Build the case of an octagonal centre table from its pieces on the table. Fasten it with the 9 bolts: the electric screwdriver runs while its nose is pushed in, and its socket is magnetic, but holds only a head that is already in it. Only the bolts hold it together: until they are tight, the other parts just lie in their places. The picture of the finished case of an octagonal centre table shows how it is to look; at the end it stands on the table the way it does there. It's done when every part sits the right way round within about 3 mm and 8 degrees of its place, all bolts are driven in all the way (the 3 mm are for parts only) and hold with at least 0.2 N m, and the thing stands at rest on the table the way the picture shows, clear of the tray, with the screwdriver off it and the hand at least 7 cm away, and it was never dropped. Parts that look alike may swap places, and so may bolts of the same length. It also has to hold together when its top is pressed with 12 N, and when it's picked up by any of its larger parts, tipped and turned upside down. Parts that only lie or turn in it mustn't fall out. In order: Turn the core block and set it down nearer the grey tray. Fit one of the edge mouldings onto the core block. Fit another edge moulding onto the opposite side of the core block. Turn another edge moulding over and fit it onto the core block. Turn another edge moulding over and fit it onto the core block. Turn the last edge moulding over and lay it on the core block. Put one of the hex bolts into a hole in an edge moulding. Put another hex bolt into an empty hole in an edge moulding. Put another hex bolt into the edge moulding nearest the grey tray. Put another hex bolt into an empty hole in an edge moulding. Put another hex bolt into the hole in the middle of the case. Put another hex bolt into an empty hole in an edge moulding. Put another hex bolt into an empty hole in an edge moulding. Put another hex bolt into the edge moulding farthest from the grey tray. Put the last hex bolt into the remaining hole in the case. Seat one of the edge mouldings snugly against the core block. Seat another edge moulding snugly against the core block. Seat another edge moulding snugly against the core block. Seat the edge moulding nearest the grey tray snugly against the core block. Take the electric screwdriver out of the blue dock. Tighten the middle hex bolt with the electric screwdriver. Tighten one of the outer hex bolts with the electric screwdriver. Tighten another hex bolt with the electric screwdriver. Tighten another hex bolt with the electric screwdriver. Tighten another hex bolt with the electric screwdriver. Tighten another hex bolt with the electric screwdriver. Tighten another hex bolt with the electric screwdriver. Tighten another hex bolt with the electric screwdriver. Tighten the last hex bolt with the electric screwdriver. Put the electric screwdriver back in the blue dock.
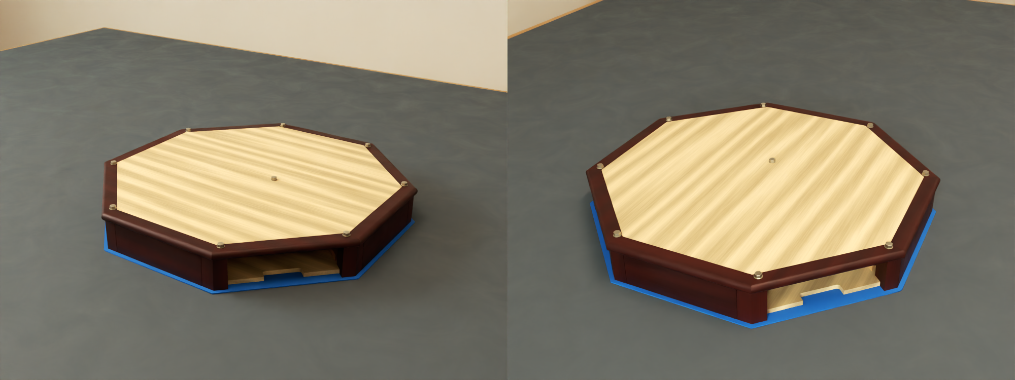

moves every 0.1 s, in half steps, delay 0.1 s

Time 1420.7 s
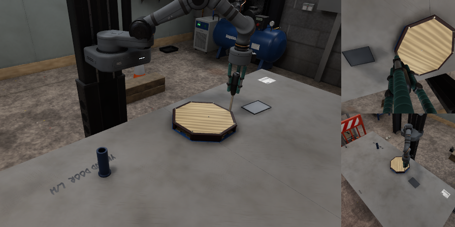C531 R584637536500600502460502408035e532537544

hold
R500508500
hold
R500510500
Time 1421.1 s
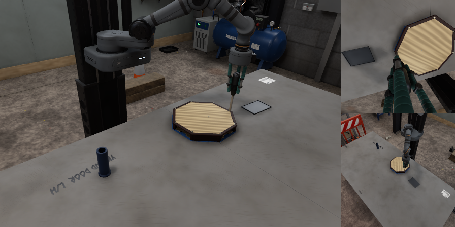C531 R584637536500600502460502408035e532537543

hold
hold
R498508500
hold
